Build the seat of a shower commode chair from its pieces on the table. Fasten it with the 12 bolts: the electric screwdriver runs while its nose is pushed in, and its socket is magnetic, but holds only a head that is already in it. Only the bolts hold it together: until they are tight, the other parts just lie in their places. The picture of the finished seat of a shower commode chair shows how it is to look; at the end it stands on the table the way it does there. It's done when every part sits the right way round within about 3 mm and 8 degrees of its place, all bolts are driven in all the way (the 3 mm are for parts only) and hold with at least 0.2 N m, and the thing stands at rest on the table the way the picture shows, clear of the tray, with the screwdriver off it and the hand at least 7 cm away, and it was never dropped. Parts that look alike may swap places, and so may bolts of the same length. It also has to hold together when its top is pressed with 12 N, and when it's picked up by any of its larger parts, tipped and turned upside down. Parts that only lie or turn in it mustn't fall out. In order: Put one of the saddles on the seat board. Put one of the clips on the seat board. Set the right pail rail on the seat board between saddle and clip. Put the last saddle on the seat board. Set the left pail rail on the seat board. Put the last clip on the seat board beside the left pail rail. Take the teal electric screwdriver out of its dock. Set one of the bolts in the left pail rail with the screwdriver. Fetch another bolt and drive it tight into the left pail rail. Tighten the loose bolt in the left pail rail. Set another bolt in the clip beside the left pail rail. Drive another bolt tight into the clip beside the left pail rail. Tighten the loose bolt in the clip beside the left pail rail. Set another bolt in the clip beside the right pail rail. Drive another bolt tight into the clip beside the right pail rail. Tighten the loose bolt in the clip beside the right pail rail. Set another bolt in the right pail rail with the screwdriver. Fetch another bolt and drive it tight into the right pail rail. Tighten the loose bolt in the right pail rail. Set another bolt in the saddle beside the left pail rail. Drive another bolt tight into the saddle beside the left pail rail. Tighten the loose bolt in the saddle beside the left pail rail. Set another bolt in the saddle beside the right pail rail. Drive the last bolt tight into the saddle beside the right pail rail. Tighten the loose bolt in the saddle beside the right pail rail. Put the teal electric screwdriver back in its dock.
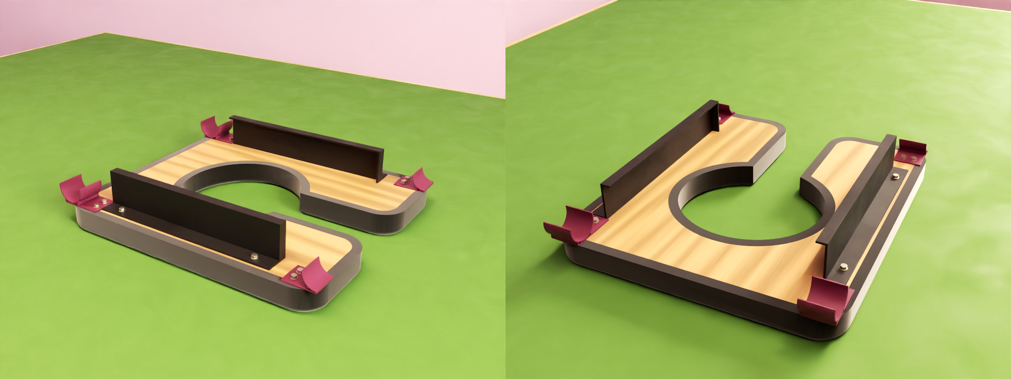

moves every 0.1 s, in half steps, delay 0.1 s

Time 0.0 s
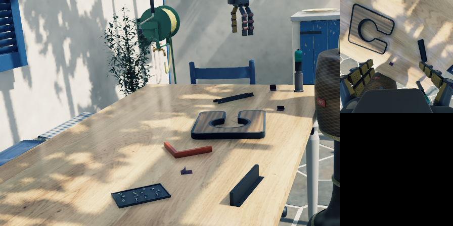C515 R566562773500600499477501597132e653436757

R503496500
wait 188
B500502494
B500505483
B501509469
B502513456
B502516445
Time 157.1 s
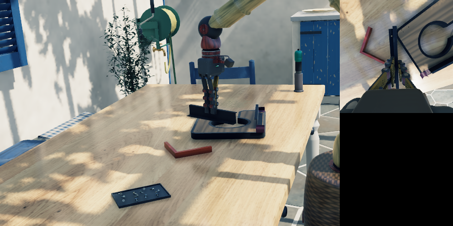C515 R525612676497600499572504569009e605498619

R488500607501552501500
R487504605500552500500
R487510605500554500500
R487514605501556501500
R488518598501556501500
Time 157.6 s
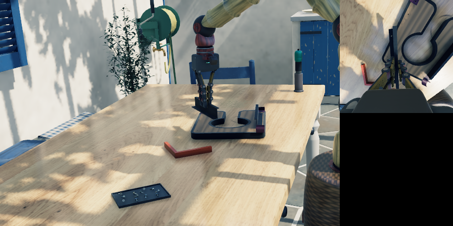C515 R522614704496600499596504527009e595504635

R489522585501556501500
R491530565501552501500
R494536541501540501500
R499534521501526501500
R500528506501512501500
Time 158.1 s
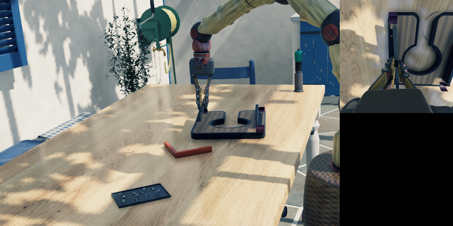C515 R520622723495600500599505484009e588513648

R501520499
R500514497
R500506497
hold
hold
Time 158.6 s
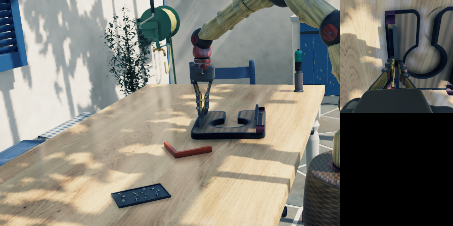C515 R520627723495600501598505481009e587515650

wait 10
R503498497
R503502497
R503504497501502501500
R501504499
R501502499
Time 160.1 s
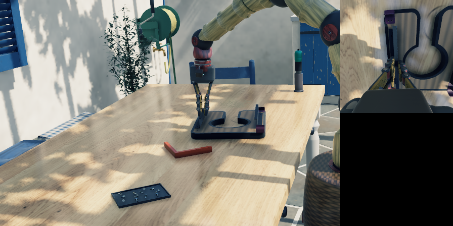C515 R520628723495600501598506480009e587515650

R501502499
R501502499
hold
hold
hold
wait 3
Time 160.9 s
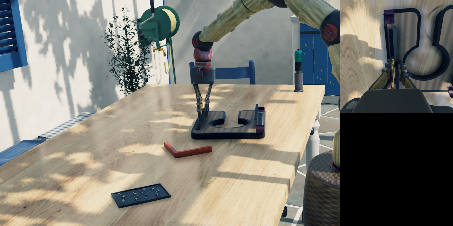C515 R520629723494600501598506480009e587515650

hold
hold
hold
hold
hold
hold
hold
hold
R500498497
hold
hold
hold
R500498497
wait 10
R501498499500500500516
hold
hold
hold
hold
hold
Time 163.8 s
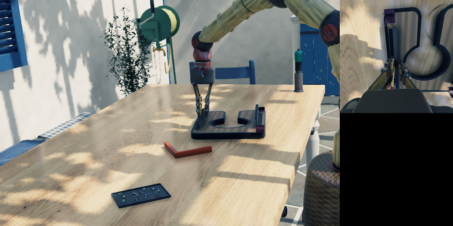C515 R520630723495600501598506480019e587516651

hold
hold
R503494497
R501488499
R501478499
